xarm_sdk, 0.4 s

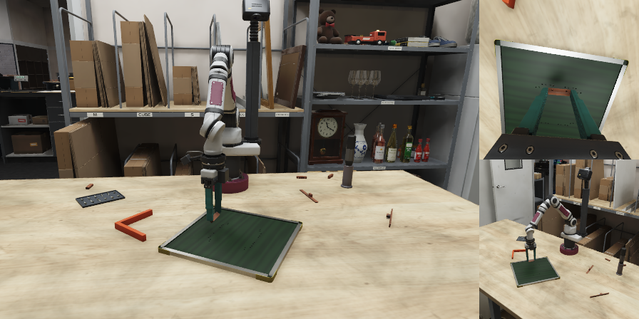R 402 -80 827, -1 1 -100, -88 47 2, 45. Camera 1264 -126 1212, -96 13 -25, 13 99 2
arm.set_servo_cartesian([402.5, -79.6, 826.6, 179.0, 0.3, -117.8])
arm.set_gripper_position(482)

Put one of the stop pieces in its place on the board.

arm.set_servo_cartesian([392.5, -61.0, 822.2, 179.3, -25.6, -119.4])
arm.set_gripper_position(419)
